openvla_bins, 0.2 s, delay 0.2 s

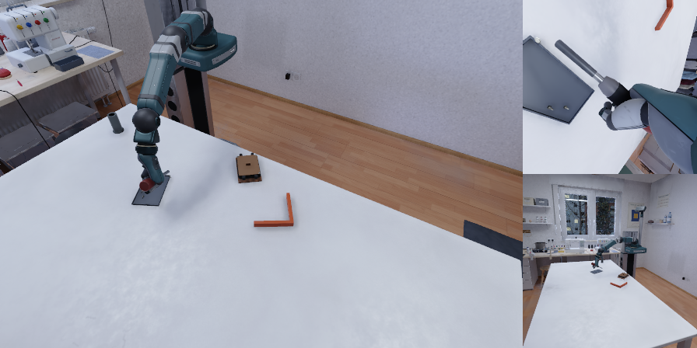R -398 59 911, -65 72 23, 74 67 3, 0, tips 35 65 102, 20 40 65, 5 40 64. Base. Camera 780, 2 -70 -71

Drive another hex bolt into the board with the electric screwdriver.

124 116 126 106 133 132 0 128 128 128 128 128 128 128 128 128 128 128 128
